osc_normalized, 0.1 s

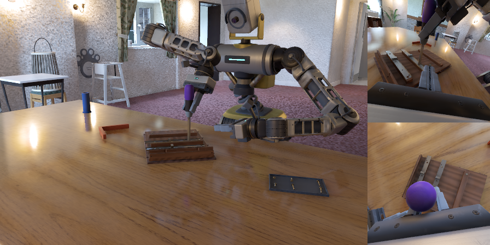R 433 -12 911, 51 -10 -85, -19 -98 -1, 29. L 401 94 850, 1 -99 -16, -100 -1 0, 2. Base. Camera 1312 636 1151, -77 -59 -26, -61 79 0

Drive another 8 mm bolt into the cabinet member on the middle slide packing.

[0.000, 0.004, 0.064, 0.000, 0.000, 0.000, 1.00, 0.000, 0.000, 0.000, 0.000, 0.000, 0.000, 1.00, 0.000, 0.000, 0.000]
